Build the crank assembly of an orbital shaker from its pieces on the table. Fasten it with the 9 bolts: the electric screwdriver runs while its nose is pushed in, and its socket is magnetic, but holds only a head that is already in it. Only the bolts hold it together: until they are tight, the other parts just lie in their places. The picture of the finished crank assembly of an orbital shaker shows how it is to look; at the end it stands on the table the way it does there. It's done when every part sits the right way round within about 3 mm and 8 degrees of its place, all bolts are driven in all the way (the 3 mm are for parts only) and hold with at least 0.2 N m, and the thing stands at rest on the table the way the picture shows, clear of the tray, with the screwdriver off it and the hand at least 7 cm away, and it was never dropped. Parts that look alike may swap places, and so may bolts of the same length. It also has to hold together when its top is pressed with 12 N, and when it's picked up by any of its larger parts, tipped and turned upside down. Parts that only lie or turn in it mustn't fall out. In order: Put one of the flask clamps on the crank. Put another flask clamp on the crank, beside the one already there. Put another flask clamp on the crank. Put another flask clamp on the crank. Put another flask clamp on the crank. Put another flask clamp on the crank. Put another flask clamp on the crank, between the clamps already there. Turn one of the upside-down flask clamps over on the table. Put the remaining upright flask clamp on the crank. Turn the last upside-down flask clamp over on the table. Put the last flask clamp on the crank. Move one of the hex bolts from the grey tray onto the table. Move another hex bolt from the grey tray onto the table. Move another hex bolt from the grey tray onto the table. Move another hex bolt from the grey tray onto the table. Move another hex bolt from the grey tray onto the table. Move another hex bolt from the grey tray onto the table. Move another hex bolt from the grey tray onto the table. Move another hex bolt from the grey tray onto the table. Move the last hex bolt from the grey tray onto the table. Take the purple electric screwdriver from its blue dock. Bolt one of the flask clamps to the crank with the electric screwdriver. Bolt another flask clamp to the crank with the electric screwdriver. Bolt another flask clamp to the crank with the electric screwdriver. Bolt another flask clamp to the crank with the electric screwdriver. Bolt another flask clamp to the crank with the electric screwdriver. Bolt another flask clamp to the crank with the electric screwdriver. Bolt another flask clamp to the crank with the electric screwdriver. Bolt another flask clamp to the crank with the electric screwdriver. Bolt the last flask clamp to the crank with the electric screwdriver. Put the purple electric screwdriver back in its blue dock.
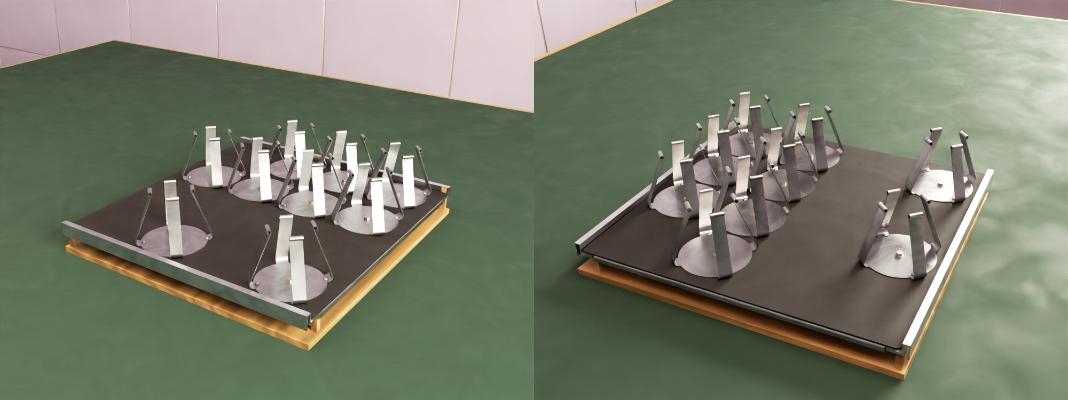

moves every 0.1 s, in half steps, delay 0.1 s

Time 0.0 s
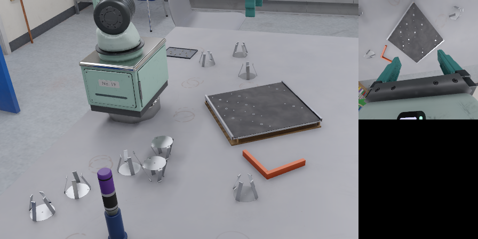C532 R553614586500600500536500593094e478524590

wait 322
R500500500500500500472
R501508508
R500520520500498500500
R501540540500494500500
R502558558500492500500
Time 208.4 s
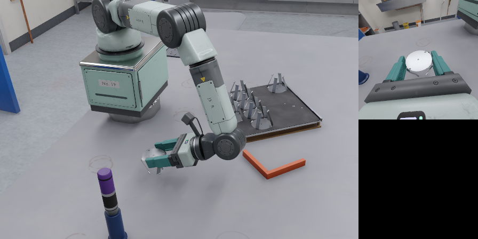C532 R470683498409531529530500595064e496598518

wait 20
R500500500500500498500
R500502500497500492500
R498504500495500484500e481470493
R498508498492500473500
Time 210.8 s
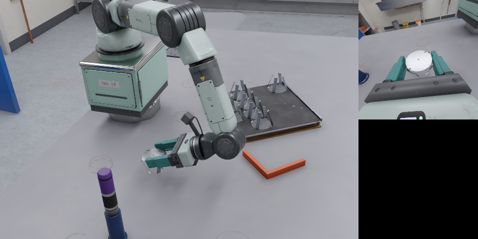C532 R470684498410534528530500595064e495595518

R498512496487502463500
R498514496485502457500
R498514496484502455500
R500514496484502455500
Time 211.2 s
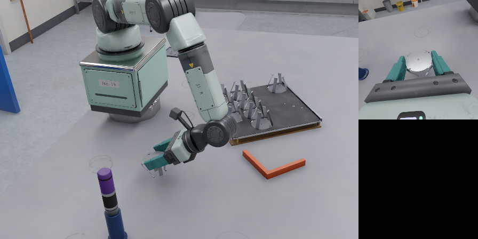C532 R469686497421555526531500595064e489584517

R502514496484502453500
R502512494484500453500
R502512494484500453500
R502512494484502453500
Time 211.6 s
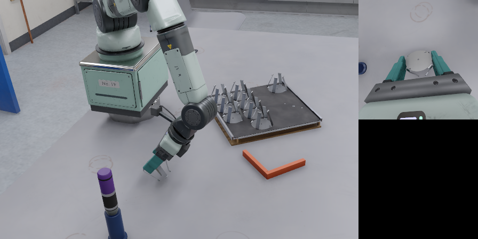C532 R469689496443580519531500595064e478570517

R502510494484502453500
R502510494484502453500
R502510494484502453500
R502508494484502453500
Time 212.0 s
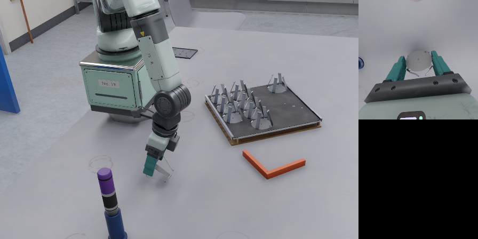C532 R469691495472596509532500595064e465561517

R504506494484500453500
R504508494482500453500
R503508492482502453500
R501508492484502453500
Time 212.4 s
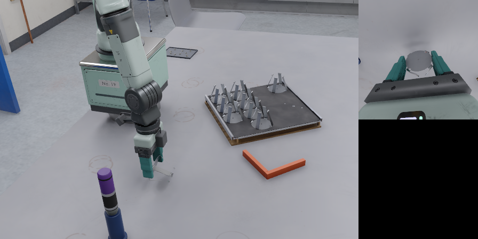C532 R470693494505600498533500594064e449557517

R502506494484502453500
R502506494482500453500
R502506494482500453500
R500506494482502453500e345580514
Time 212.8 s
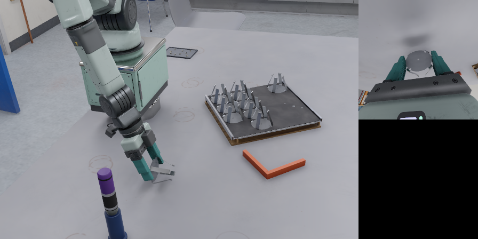C532 R470694492540590485534500594064e417567515

R500506494484502453500e348596528
R500506494485502457500e355608539
R500508496487502463500
R502510498490500475500
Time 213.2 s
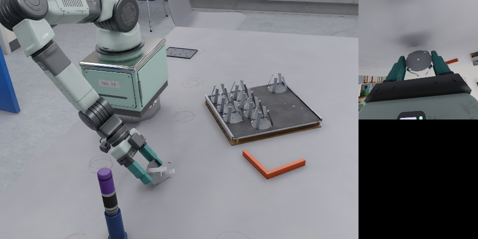C532 R471695491565572475536500593064e389587522

R498514498493500487500
R498514500500500500500
R496510502505500512500
R494510502510500523500
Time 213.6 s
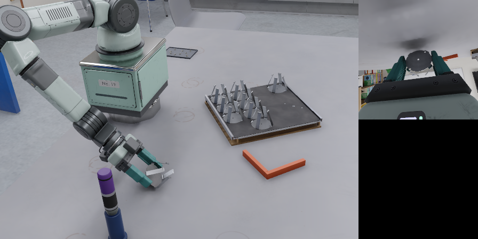C532 R471697491571566473535500593064e383594524

R492510503513500533500
R492512503515500541500
R492512503517500543500
R492512503518500545500
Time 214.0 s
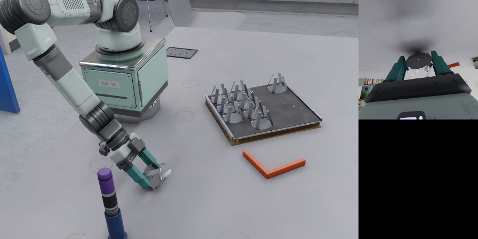C532 R469699491553583480535500594065e410574514

R492514503518500545500
R494514500518500545500
R494512500518500545500
R496510500515500543500
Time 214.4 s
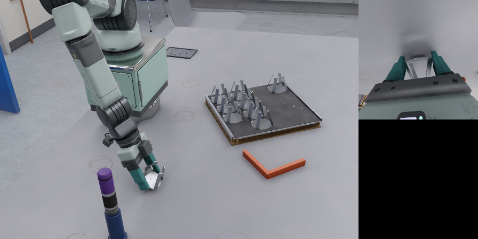C532 R467702492529595490535500594064e431568511

R496510502513500537500
R496508502510500527500
R498504502507500517500
hold
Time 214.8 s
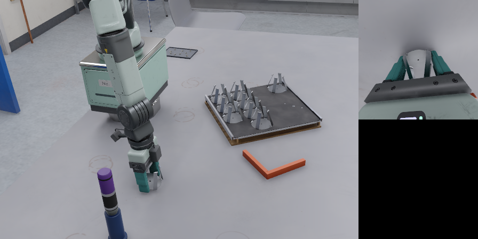C532 R466704492504600499535500594064e451566511

hold
hold
hold
hold
R500500500500500500522
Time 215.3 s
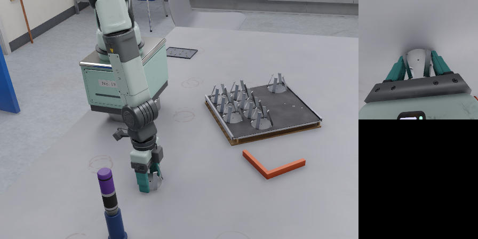C532 R466704492501600500535500594064e454567512

hold
hold
hold
hold
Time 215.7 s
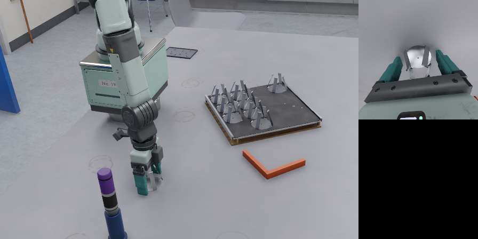C532 R466704492501600500535500594086e454567512

R498488500
R498472500500502500496
R500462500500514500500
R502464500500532500500
R500468500500554500500
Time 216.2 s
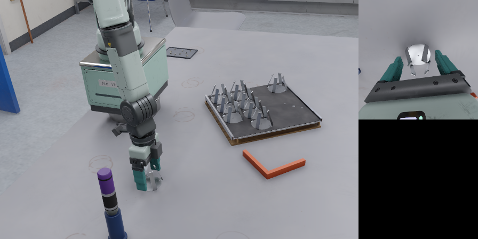C532 R466699492501600500539500592082e452563514

R500472502500570502500
R500476500500574500500
R502482500500570500500
R500486498500558500500
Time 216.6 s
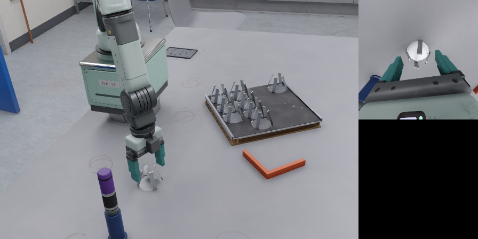C532 R466693492500600500578500562082e455557518

R502490500500540500500
R500496500500520500500
hold
hold
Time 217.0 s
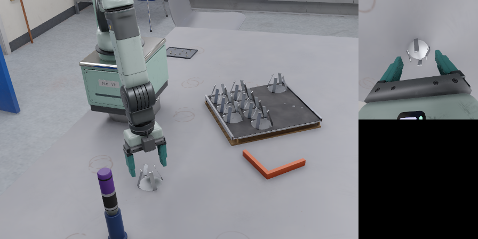C532 R466691492500600500591500541082e457556519

hold
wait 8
R500502498500500500478
R500508498
R498510498500498500460
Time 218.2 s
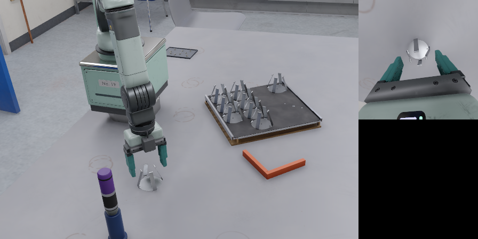C532 R466691492500600500591500541077e456556519

R498508500500498500460
R500502500500500500460
R500502500500500500490
R500496500500500500490
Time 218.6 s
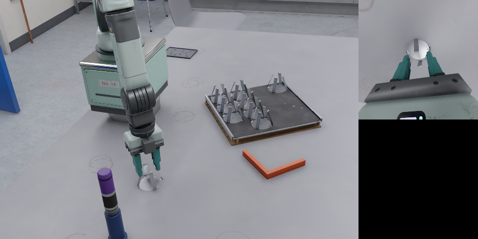C532 R466692492500600500591500542043e457557518

R498480500500500500490
R500466500
R500462500
R502472500
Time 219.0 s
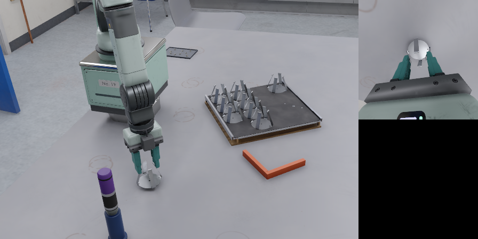C532 R466688492500600500591500542042e455553521

R500486500
hold
hold
hold
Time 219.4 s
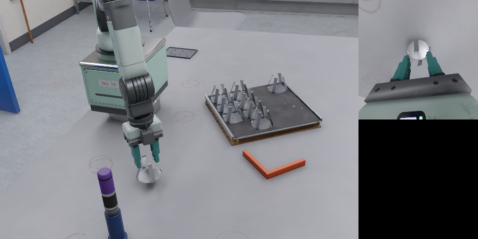C532 R466685492500600500591500542042e455551522

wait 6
R500490500
R502474500
R510454505500502500500
R523438516502506500500
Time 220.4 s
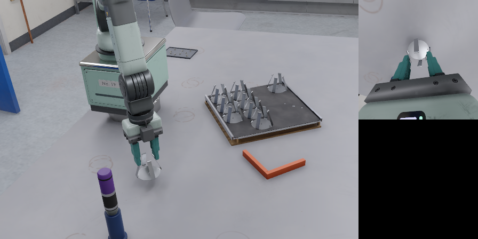C532 R466682492500600500591500542042e454550523

R543436531500510500500
R566450545500516500500
R581472556500518500500
R589484561502520500500
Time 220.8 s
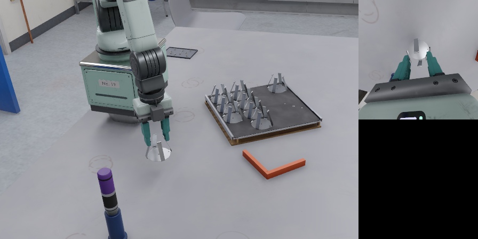C532 R479670501500600500595500532042e462539535

R591490559502520500500
R589492557500522500500
R589494559500522500500
R591496563500520498500
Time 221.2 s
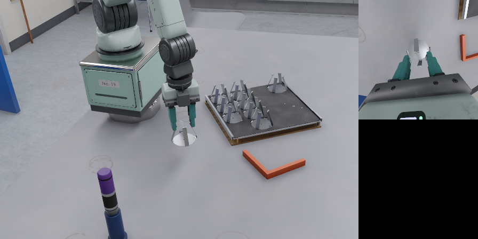C532 R495669512500600500598501519042e472538542

R593496563500520498500
R595494565500520500500
R591494561500520500500
R591494561500520500500
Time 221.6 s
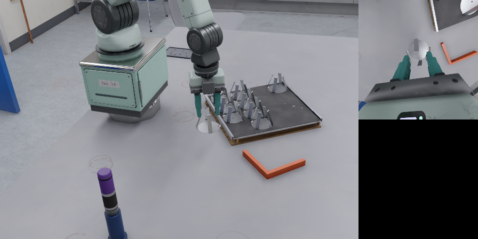C532 R514668525500600500600500505042e484538552

R589494559502522500500e543508543
R589494559502520498500
R593492561500520498500
R593490563500520500500
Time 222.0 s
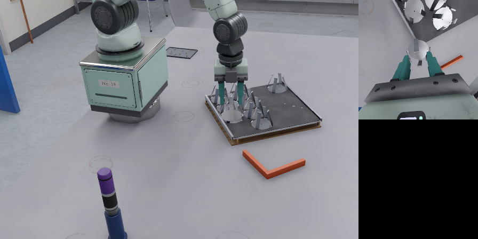C532 R534666539500600500599500489042e496540564

R591490561500522500500
R589492561500522500500
R589492561500520500500
R589492563500520500500
